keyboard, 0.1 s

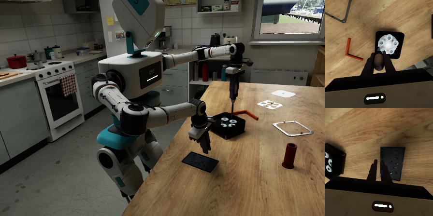R 181 596 888, 23 94 23, -66 33 -68, 13. L 385 444 1195, 1 100 0, -72 0 -69, 29. Base. Camera 650, -2 39 92, 100 5 0

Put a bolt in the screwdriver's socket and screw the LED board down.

R> a7 f2 s2 k2 e5 j4 x5 L> a1 f5 q1 x29
